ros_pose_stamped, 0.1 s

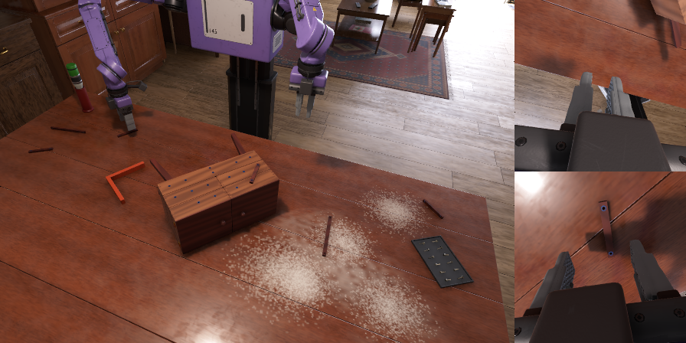R 441 -288 59, 0 -1 -100, -51 -86 1, 66. L 420 379 272, 0 0 -100, 12 -99 0, 20. Base. Camera 1217 536 785, -68 -25 -69, -37 93 3
right_pose: {position: {x: 0.4405, y: -0.2877, z: 0.0588}, orientation: {x: 0.964, y: -0.267, z: -0.001, w: 0.004}}
right_gripper: {position: 0.0660}
left_pose: {position: {x: 0.4200, y: 0.3794, z: 0.2724}, orientation: {x: 0.998, y: 0.059, z: 0.001, w: 0.000}}
left_gripper: {position: 0.0200}
base: {forward: 0.0000, left: 0.0000, turn_left: 0.000}

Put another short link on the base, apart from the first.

right_pose: {position: {x: 0.4399, y: -0.2870, z: 0.0520}, orientation: {x: 0.964, y: -0.267, z: 0.001, w: 0.002}}
left_pose: {position: {x: 0.4199, y: 0.3796, z: 0.2723}, orientation: {x: 0.998, y: 0.059, z: 0.000, w: 0.001}}
